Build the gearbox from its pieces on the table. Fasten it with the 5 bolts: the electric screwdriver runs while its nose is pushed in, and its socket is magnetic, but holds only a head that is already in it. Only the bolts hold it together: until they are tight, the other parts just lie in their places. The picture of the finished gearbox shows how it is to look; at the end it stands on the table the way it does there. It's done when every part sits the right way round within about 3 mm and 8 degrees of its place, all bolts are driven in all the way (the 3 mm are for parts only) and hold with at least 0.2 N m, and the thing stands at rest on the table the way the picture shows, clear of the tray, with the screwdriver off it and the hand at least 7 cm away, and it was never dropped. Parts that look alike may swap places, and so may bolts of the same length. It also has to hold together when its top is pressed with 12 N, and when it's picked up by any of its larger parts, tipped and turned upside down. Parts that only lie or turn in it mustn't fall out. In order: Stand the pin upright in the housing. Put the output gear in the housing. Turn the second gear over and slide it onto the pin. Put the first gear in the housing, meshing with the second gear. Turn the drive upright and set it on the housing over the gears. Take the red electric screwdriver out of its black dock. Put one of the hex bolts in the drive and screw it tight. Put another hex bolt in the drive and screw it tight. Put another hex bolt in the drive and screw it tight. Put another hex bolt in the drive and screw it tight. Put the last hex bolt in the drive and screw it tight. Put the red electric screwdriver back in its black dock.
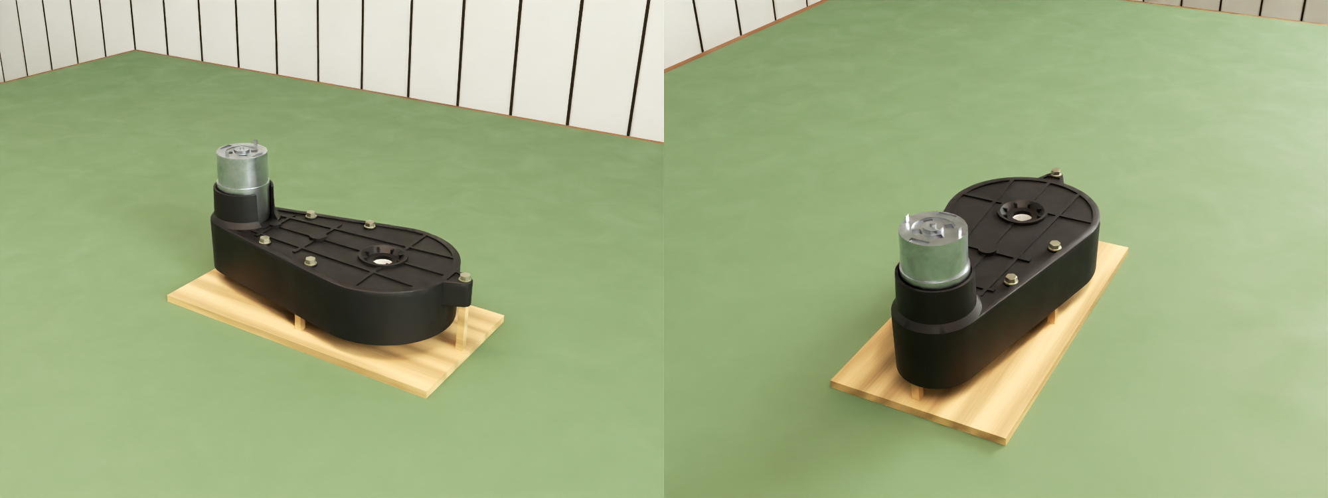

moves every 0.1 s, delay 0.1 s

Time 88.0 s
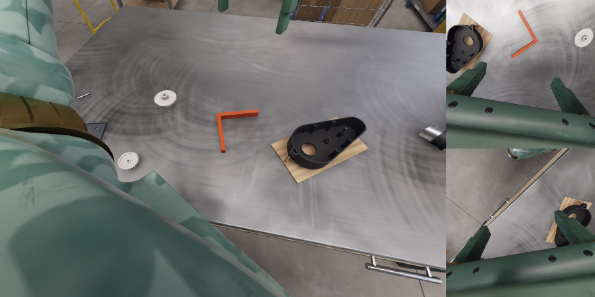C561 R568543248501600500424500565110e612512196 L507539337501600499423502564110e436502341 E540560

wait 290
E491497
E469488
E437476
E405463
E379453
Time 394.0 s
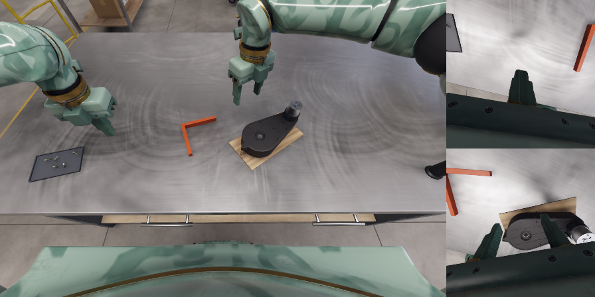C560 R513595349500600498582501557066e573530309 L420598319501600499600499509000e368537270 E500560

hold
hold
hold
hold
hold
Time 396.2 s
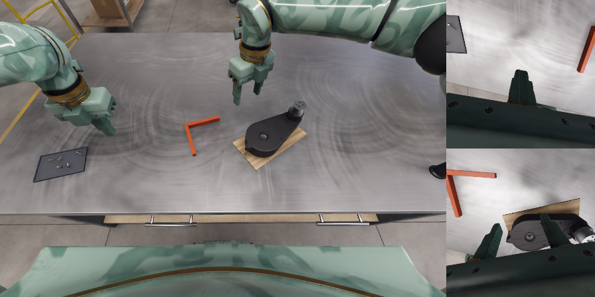C560 R513594349500600498582501557066e572530309 L420597319501600499600499509000e366537270 E500560

R511498496
R521496494
R529495492
R537493489500501500500
R544492486
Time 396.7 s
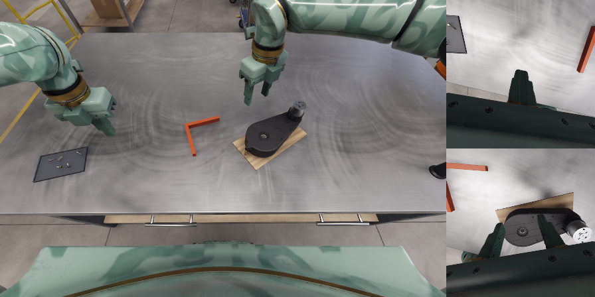C560 R521593347500600499582501557056e580528306 L420597319501600499600499509000e366537270 E500560

R548491484
R549491484499501500500
R548491485
R548492486
R549492486500501499500
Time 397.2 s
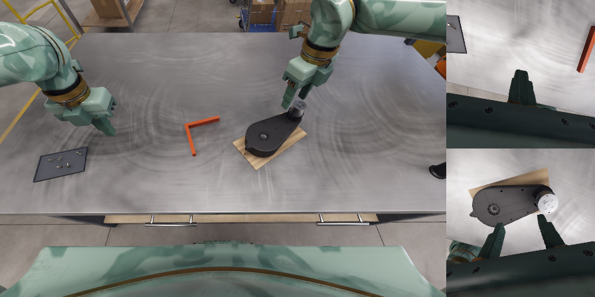C560 R546589339499600499583501555056e603525294 L420597319501600499600499509000e366537270 E500560

R548493485
R548493485499501500500
R551493485
R552494485499501499500
R550493486
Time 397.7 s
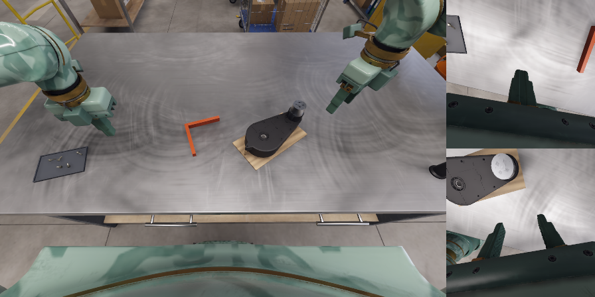C560 R573585331499600499584501554056e620525276 L420597319501600499600499509000e366537270 E500560

R549492486500501499500
R550491485
R550491485
R549492486499501500500
R550492486
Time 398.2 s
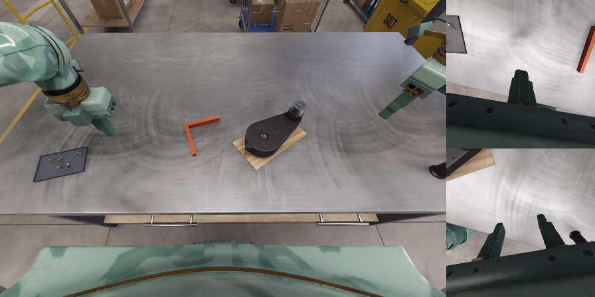C560 R600581324500600500585501553056e629528257 L420597319501600499600499509000e366537270 E500560

R551491485500501499500
R551491485500501499500
R550491486
R550491487499501499500
R550492486
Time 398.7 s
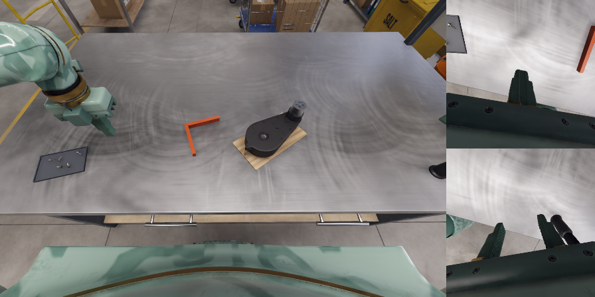C560 R628576316499600500586501552056e633532245 L420597319501600499600499509000e366537270 E500560

R549493485500501499500
R548493485
R545495487
R540499488500501499500
R533502490
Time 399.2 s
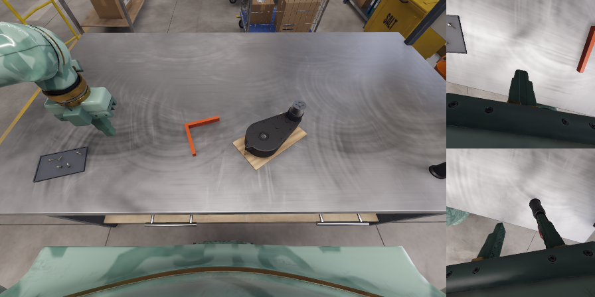C560 R654573308499600500586501550056e633533241 L420597319501600499600499509000e366537270 E500560

R525505492
R516507495
R508508497
R503506499
hold
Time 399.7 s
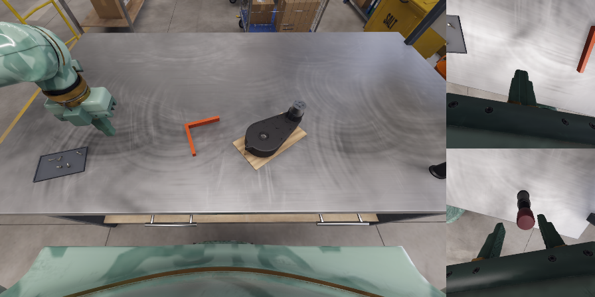C560 R666576305500600500587500550056e633533241 L420597319501600499600499509000e366537270 E500560

hold
hold
hold
hold
R500500499
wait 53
R500500500
R502504499
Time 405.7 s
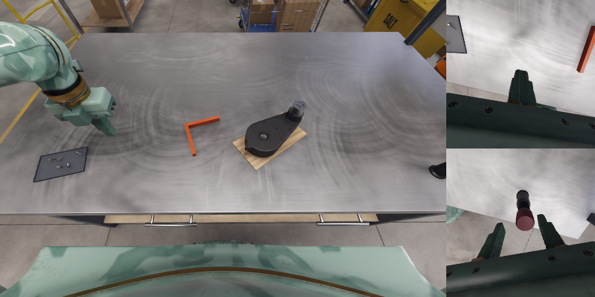C560 R666577305500600500587500550056e633534241 L420597319501600499600499509000e366537270 E500560

R504509499
R505515499
R505519499499500500500
R503519499
R501516499
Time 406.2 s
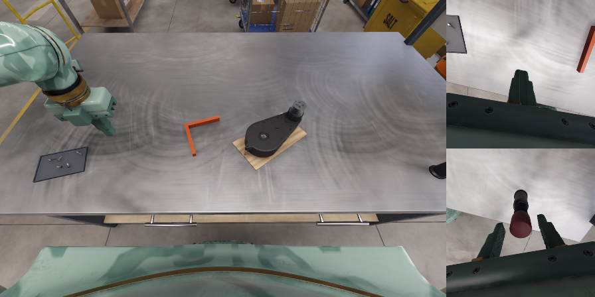C560 R668585304500600498587501549056e633534242 L420597319501600499600499509000e366537270 E500560

R501511499
R501507500
hold
hold
hold
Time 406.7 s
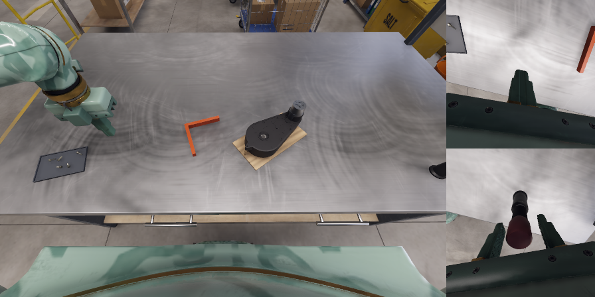C560 R668589304500600499587501550056e633535242 L420597319501600499600499509000e366537270 E500560

R500499499501500500460
R500500500500500500460
R499500500500500500460
R500500500500500500490
R500500500500500500490
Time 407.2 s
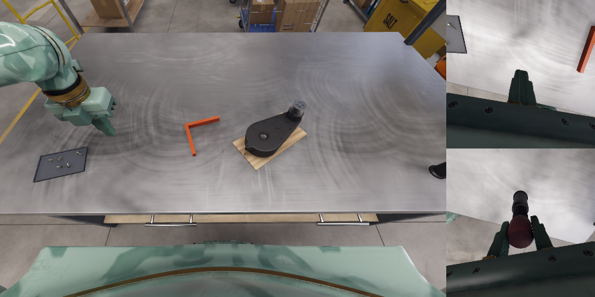C560 R668589304500600499587501550034e633535242 L420597319501600499600499509000e366537270 E500560

R500500500500500500490
hold
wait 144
R500497500 L498500499500499500500
R500492500 L493502499500497500500
R499485500 L487503497500494500500
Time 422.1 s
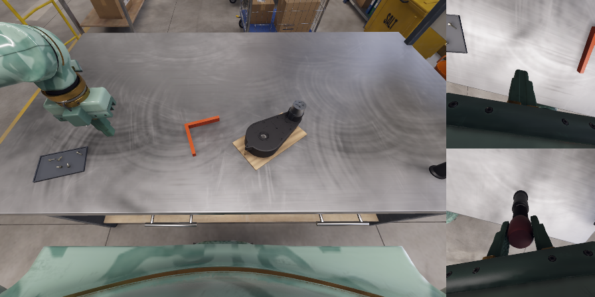C560 R668589304500600498587501550034e633535242 L419597319501600499599499510000e366537270 E500560

R499477500 L481504496500491500500
R499472499 L476506495500488500500
R500467499 L471508494500485500500
R500464499 L467508493500484500500
R499462499 L465508494500484500500
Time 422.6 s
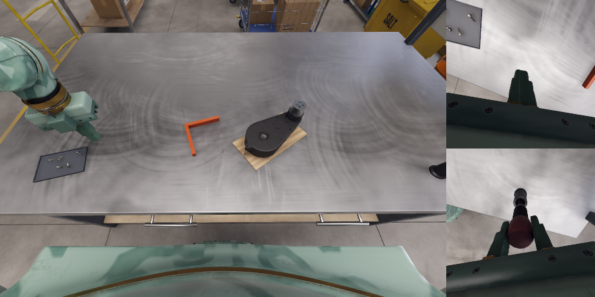C560 R668575304500600499587501550034e633533242 L407601316501600499595499532000e362538261 E500560

R497463499500501500500 L464509494500483500500
R492467500500502500500 L464509494500482500500
R484473501500503500500 L465508493500483500500
R475480501500504500500 L465509493500483500500
R467486502500506500500 L465510493500483501514
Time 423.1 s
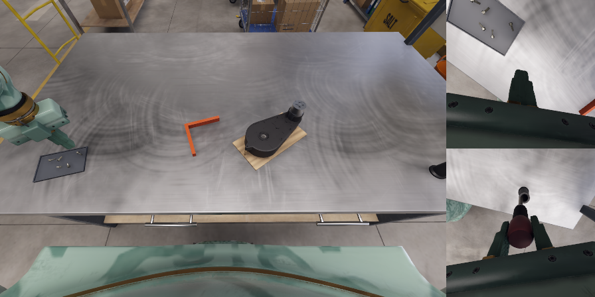C560 R663558304500600499589500546034e632529245 L387606313502600500579499561000e358538249 E500560

R458492503500507500500 L465511493500483501510
R452496504500508500500 L465512493500483500500
R449498504500509501500 L466513493500483500500
R448499504500509501500 L470513495500484500500
R449499504499508501500 L475512496500486500500
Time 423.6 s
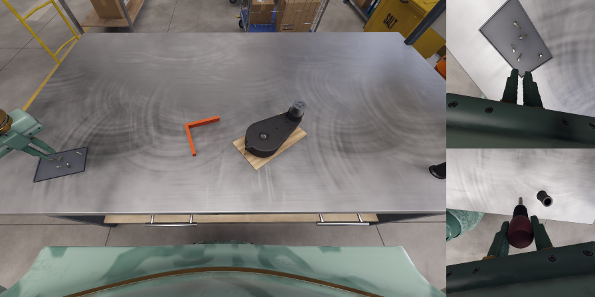C560 R639555306501600499594499533034e633531241 L369613310502600500555499583010e357538241 E500560

R450499505500508501500 L480510497500489501500
R450499504500509501500 L484508497500492501500
R449499503500509501500 L489506498500490500500
R447499502500509501500e497490513 L495503499500480500500
R447500502500509501500 L499501500500469501500
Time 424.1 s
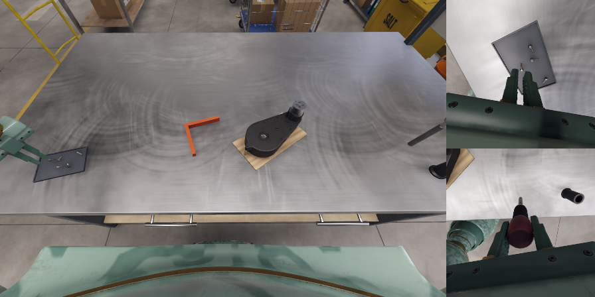C560 R612555309500600499599500517034e632530245 L360618309502600499535500594010e357538240 E500560

R448500502500509501500 L500500499500458501500
R448501503499509501500 L500500500500451500500
R449500503499509501500e490490527 L500499501501449500500
R449500503500509500500 L500499500500448500500e500503498
R449499503501509500500e485491532 L501499499500448500500
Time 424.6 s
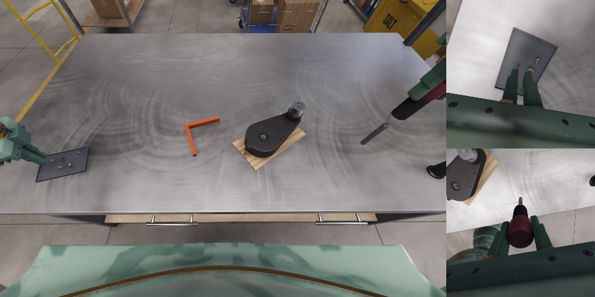C560 R584557311500600499600500500034e629526258 L360619310502600501451500587010e357539241 E500560

R449500504500509501500 L500500500500448500500e500503499
R449498503500508501500e479492535 L500500499500448500500
R449499504499508501500 L500501499500448500500e500502499
R448497504500509501500e471493538 L499499500500448500500
R448500504500509500500 L500500499500449500500
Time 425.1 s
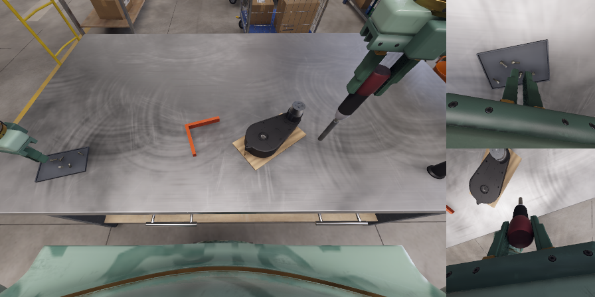C560 R556556314500600499599500484034e618521278 L360618310501600501400501506010e357538241 E500560

R448497504500509500500 L500498500500449500500
R451498502500509501500 L500500499500448500500
R457498502500507501500 L500500500501448500500
R465500502500506501500 L500500500501448500500
R474500502500505501500 L501499499500448499500
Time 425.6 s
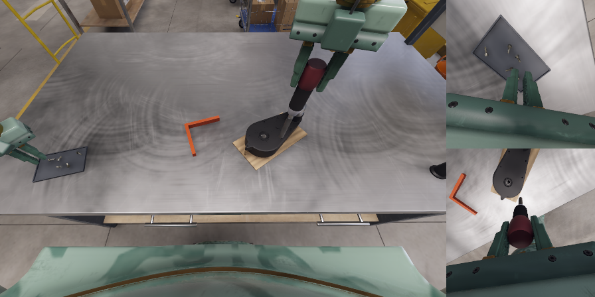C560 R530554315500600499595500469034e599519295 L359617309500600502440501420010e357538240 E500560

R483499501500503500500 L501499499500452500500
R492499500 L500499500500460500500
L501501500500471500500
L501506499500486500500
L500510499
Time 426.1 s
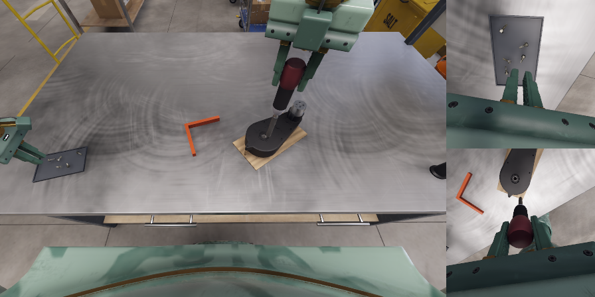C560 R524555316500600499594500466034e592518299 L359618309500600501509501400010e357538240 E500560

L500512499
L500510500
L500505500
hold
hold
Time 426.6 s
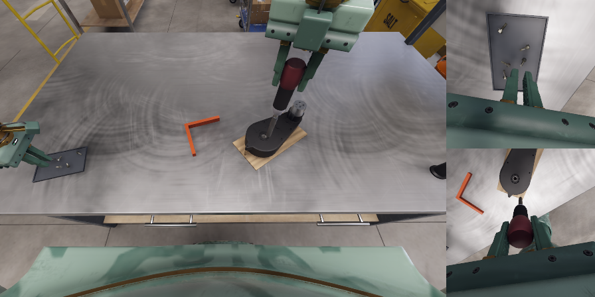C560 R524555316500600499594500466034e592518299 L359623309500600501510501400010e357539242 E500560

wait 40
L500500499
L501502499500502500500
L501505500500504500500
L501508500500506500500
L500510500501508500500
L500511499501508500500
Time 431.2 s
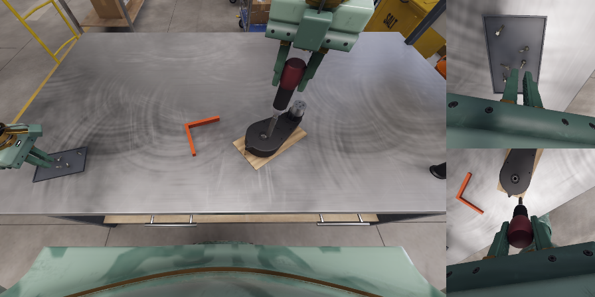C560 R524555316500600499594500466034e592518299 L360625309500600501504501400010e357540242 E500560

L500510499500507500500
L500509499
L501507499500502500500
L500505499
L500503500
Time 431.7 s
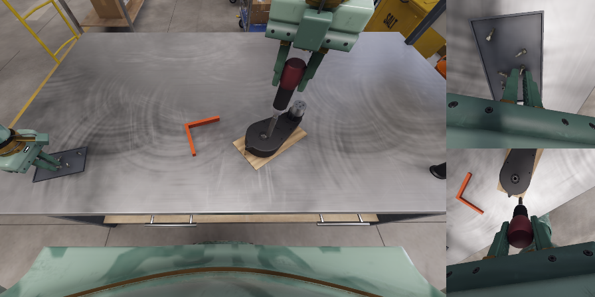C560 R524555316500600499594500466034e592518299 L360631309500600501493501400010e357541244 E500560

L500502500
hold
L500502500
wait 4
L500501500
hold
L500500500
L499499499
hold
